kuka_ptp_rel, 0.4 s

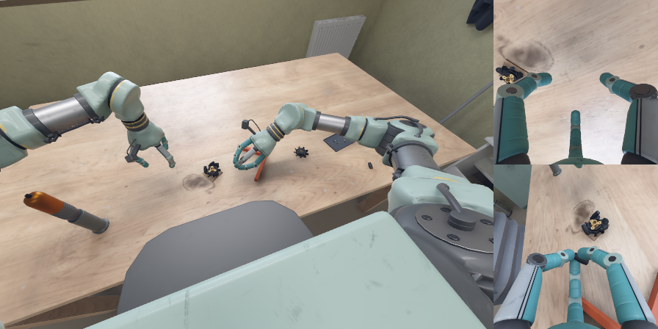R joints 56 53 -71 106 -83 63 -113, 433 -113 836, -8 80 -60, 60 -44 -66, 8, tips 0 -11 145, 12 5 145, -11 5 146. L joints 87 29 -92 92 -125 104 129, 528 134 858, -1 0 -100, -16 99 0, 83, tips 0 50 147, 43 -25 146, -43 -25 146. Torso joints 307. Base. Camera 95 -25 1331, 54 -19 -82, -33 -94 0

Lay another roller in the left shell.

R: PTP_REL {A1 -4.21, A2 -7.43, A3 1.92, A4 -7.91, A5 4.19, A6 -1.56, A7 -8.81}
R: GRIP(0.0)
R: SET_middle({middle_x 1.2, middle_y 0.3, middle_z -0.8})
L: PTP_REL {A1 0.01, A2 0.02, A3 0.00, A4 0.09, A5 -0.02, A6 0.01, A7 0.07}
L: GRIP(83.4)
